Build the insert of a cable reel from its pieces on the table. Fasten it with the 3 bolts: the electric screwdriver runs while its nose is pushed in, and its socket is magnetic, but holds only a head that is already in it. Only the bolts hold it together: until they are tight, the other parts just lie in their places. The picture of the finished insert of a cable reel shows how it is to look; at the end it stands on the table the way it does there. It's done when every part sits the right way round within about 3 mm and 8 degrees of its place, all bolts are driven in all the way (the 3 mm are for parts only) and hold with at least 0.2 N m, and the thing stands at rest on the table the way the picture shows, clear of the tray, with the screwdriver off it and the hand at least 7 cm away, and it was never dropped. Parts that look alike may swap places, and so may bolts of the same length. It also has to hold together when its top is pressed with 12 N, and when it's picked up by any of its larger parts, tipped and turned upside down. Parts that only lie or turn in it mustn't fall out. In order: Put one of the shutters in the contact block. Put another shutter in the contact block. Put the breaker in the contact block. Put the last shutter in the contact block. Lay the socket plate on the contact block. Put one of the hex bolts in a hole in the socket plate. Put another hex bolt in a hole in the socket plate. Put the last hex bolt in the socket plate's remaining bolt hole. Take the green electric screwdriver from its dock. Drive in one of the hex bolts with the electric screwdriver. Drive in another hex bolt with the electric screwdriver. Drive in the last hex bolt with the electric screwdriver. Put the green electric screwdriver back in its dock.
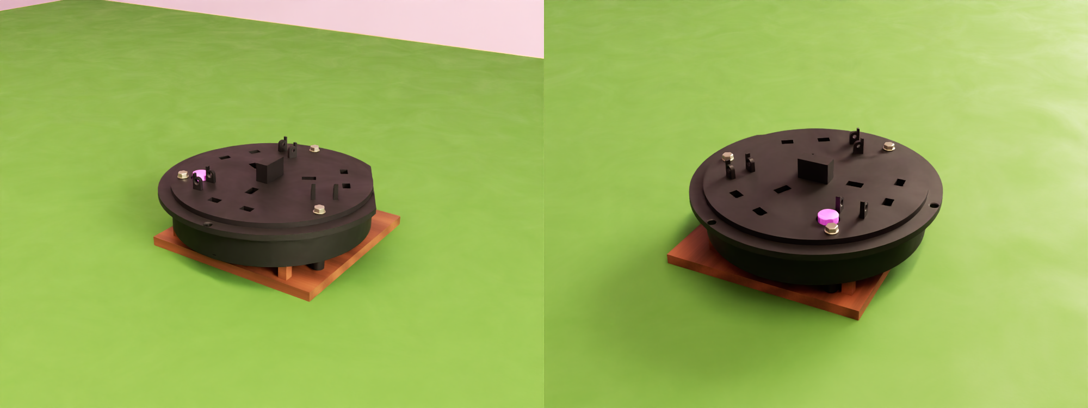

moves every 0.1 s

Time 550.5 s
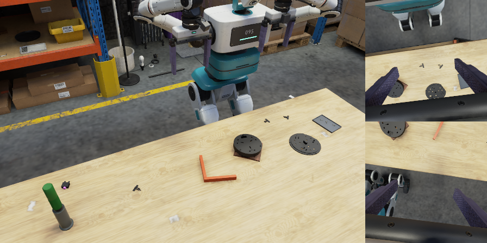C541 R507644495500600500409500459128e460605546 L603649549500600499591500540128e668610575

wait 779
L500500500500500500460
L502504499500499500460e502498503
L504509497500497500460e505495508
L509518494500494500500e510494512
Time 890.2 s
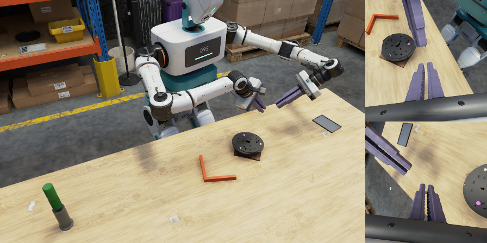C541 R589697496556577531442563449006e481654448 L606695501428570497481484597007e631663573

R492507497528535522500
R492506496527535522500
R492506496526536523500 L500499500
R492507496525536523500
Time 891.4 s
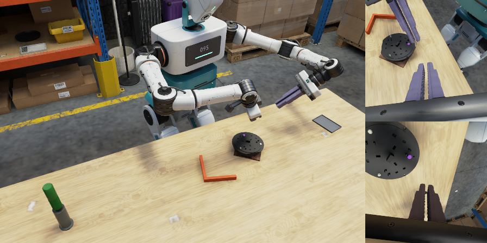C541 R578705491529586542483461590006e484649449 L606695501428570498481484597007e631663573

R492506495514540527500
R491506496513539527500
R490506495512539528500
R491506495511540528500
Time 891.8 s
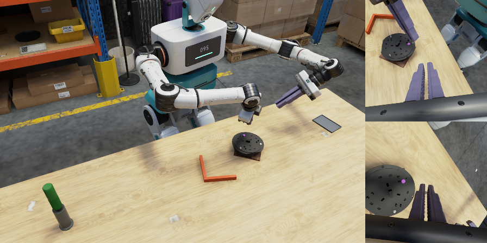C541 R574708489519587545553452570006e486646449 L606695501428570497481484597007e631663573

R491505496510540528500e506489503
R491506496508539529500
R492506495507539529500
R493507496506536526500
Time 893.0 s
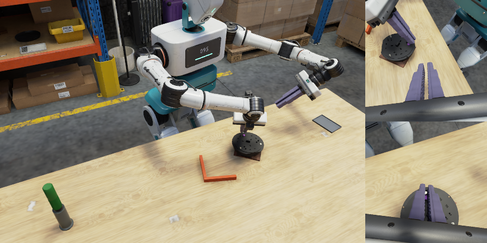C541 R569717486504587550600500491006e492643452 L606695501428570497481484597007e631663573

R500500500500501500500
hold
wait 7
R500501501
R500504501499500500500
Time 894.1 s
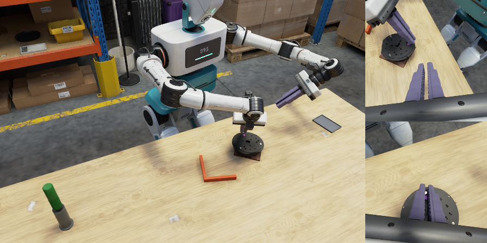C541 R569717486505587550599500490006e492643452 L606695501428570497481484597007e631663573

R500507501
hold
hold
hold
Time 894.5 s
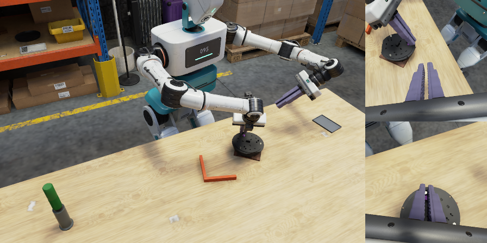C541 R569719487505587549599500490006e492644452 L606695501428570497481484597007e631663573

hold
hold
hold
hold
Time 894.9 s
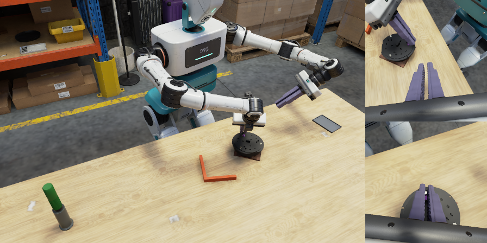C541 R569719487505587549599500490006e492644452 L606695501428570497481484597007e631663573

hold
hold
hold
hold
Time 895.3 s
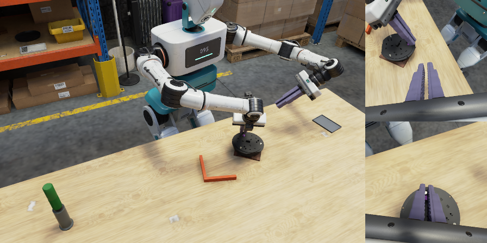C541 R569719487505587549599500490006e492644452 L606695501428570497481484597007e631663573

hold
hold
hold
hold
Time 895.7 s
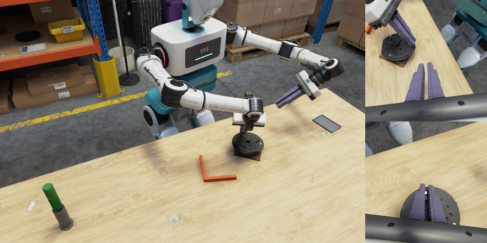C541 R569719487505587549599500490006e492644452 L606695501428570497481484597007e631663573

hold
hold
hold
hold
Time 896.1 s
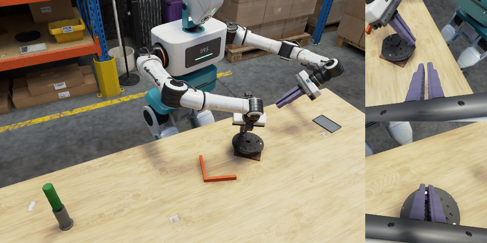C541 R569719487505587549599500490006e492644452 L606695501428570497481484597007e631663573

hold
hold
hold
hold
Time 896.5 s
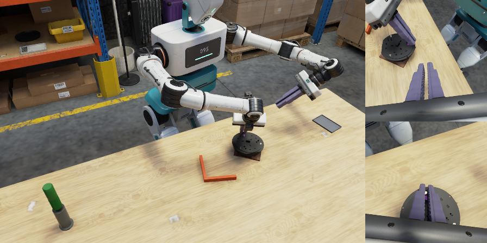C541 R569719487505587549599500490006e492644452 L606695501428570497481484597007e631663573

hold
hold
hold
hold
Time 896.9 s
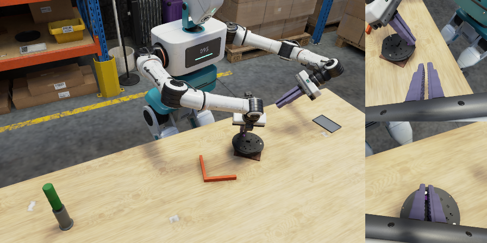C541 R569719487505587549599500490006e492644452 L606695501428570497481484597007e631663573

hold
hold
hold
hold
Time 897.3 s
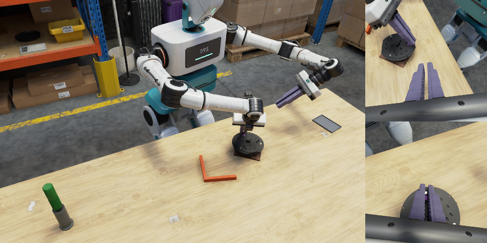C541 R569719487505587549599500490006e492644452 L606695501428570497481484597007e631663573

hold
hold
hold
hold
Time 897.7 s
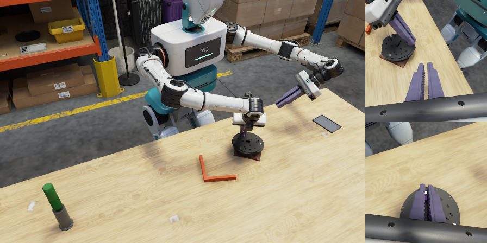C541 R569719487505587549599500490006e492644452 L606695501428570497481484597007e631663573

hold
hold
hold
hold
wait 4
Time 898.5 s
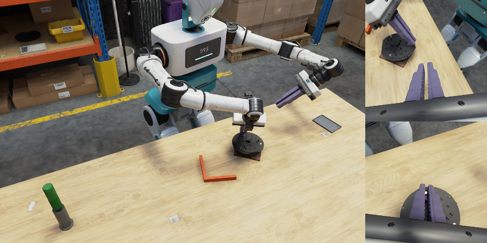C541 R569719487505587549599500490006e492644452 L606695501428570497481484597007e631663573

R500502500
R500504500
hold
hold
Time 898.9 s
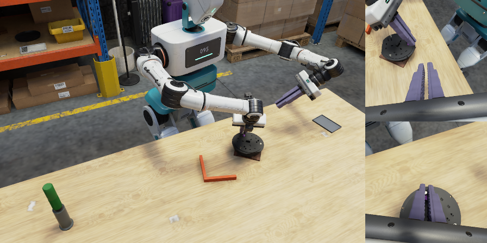C541 R569720487505587549599500490006e492644452 L606695501428570497481484597007e631663573

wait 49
R500500500500500500515
R500500500500500500506
hold
hold
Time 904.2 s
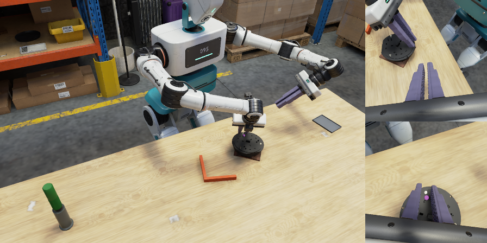C541 R569720487505587549599500490021e492644452 L606695501428570497481484597007e631663573

hold
hold
L500500500500500500503
R500498498 L497502497500498500503
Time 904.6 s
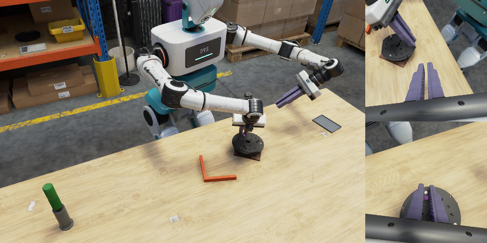C541 R569720487505587549599500490012e492644452 L606695501428570497481484597007e631663573

R499494496500499500536 L492503493498496501503
R494490492499497499500 L484507485496492502503
R486487487498495498500 L476510478494488503496
R476487480497491496500 L469512472492485505500e500516520
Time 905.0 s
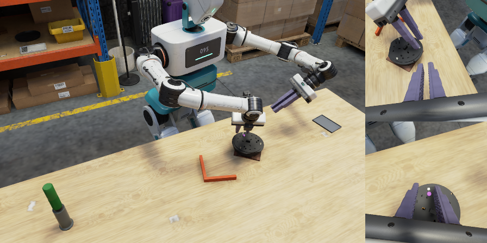C541 R566716483504588548600499494045e489642451 L599698495428568486470488595010e631668577

R468487476495487495500 L466512468490483506500
R462488474494484495500 L464514466490481506500
R458488473494483495500 L463514465490480507500
R456489473494482495500 L466513468490482507500
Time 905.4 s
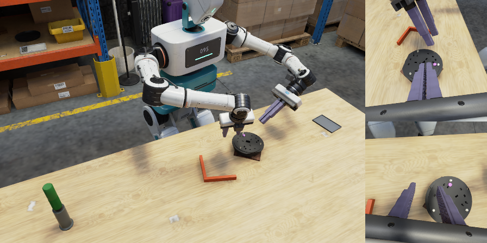C541 R550711472502591541598491517048e474638447 L583704481430557457446497584003e630676584

R456488472494481495500e461490497 L471513472490484507500
R454488471494480495500 L477514478492487506500
R452487471494479496500 L482516484494490504500
R453487472494480497500 L489515490497494502500
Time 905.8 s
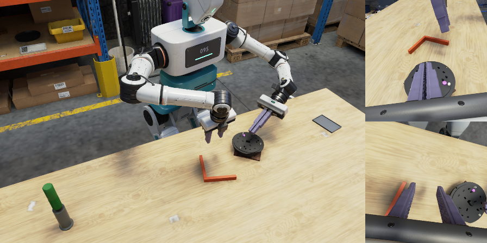C541 R532706461499594533589486542048e456635447 L573709472435546440432500574003e627685587

R455489473494481497500 L496514496
R456491473495481498500 L499510499
R455492473495480498500e467498508 L499507500
R456490473495480498500 L500503500499500500500
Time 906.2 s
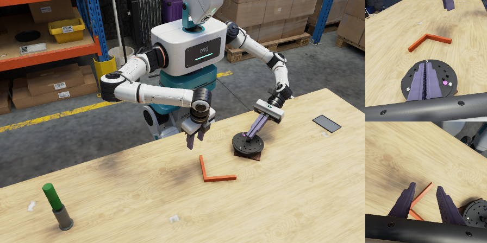C541 R512702450496597524572487568048e439635450 L571714470436545437430501571003e625687587

R457489473495480499500
R457489472495480500500
R455489472495480500500
R455489472495480500500
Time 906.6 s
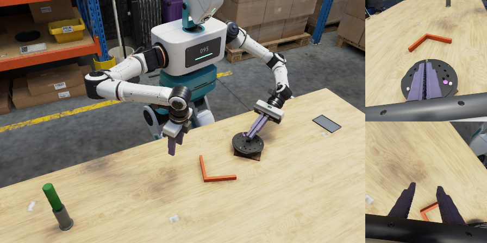C541 R489696436492599513545492589048e426636455 L571715470436544436430501571003e625687588

R457489472496481501500
R457489471496481501500
R456489471496480502500
R455488472496480502500
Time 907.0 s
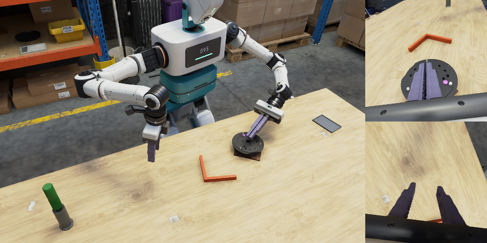C541 R472692425489599505520497598048e416640461 L571715470436544436430501571003e625687588

R455488472496480502500
R455488472496480503500
R455488472496480504500
R454488471496479504500
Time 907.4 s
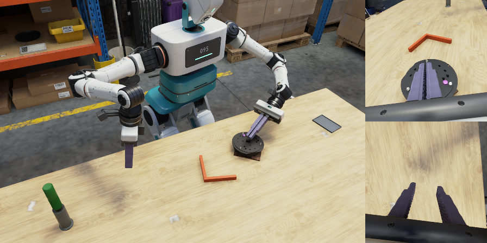C541 R450686412486599495486503599048e409642466 L571715470436544436430501571003e625687588

R453487471496478504500
R454488471496479505500
R456488471496480506500
R456488472496480506500
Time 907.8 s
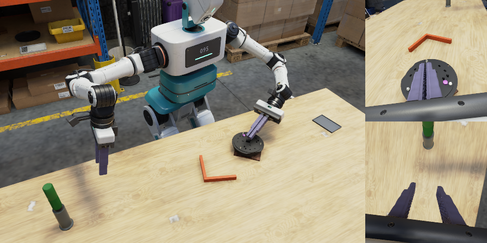C541 R429681400483597485456506590048e405644469 L571715470436544436430501571003e625687588

R455488473496480506500
R455489472497481507500
R457489472497481507500
R461488474497482507500
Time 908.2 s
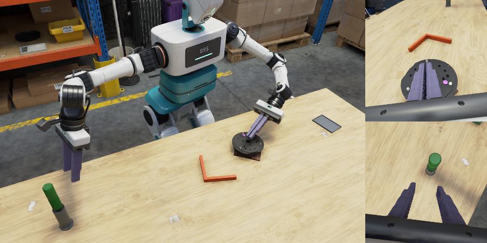C541 R410676388481595476431504573048e405644470 L571715470436544436430501571003e625687588

R464489477497485507500e502493499
R474492482497489505500
R485495488498493504500
R493497494499496502500
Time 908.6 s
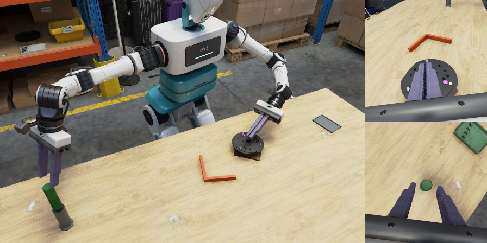C541 R397673381479593471420500559048e405642469 L571715470437544436430501571003e625687588

R499498497
hold
hold
hold
